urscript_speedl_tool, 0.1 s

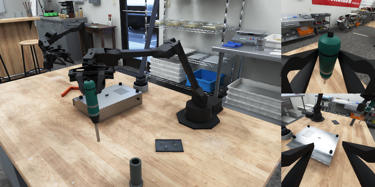R -397 333 1140, 78 46 -43, -40 -16 -90, 61. L -164 279 628, 12 34 -93, -99 1 -12, 37. Camera 587, -1 41 91, 100 2 0

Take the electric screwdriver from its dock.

speedl(in_tool([0.061, 0.033, 0.032, 0.07, 0.44, 0.44]), a=5) # right
rq_move(20) # right
speedl(in_tool([-0.061, 0.154, -0.156, -0.62, -0.02, 0.24]), a=5) # left
rq_move(150) # left
